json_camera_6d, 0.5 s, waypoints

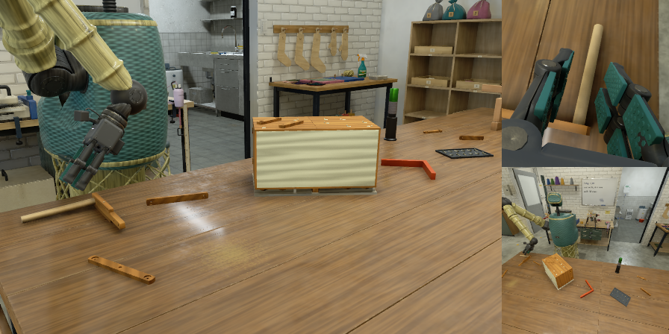R -400 26 1002, -46 85 -28, -54 -2 84, 36. Base. Camera 387, -1 -96 -29
{"arm": {"position": [-0.400, 0.026, 1.002], "rotation": [-0.708, -0.533, -0.464, -0.540, -0.016, 0.841], "gripper": 0.036}, "base": [0.000, 0.000, 0.000]}

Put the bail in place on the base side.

{"arm": {"position": [-0.400, 0.034, 1.006], "rotation": [-0.706, -0.530, -0.470, -0.546, -0.014, 0.837], "gripper": 0.033}, "base": [0.000, 0.000, 0.000]}
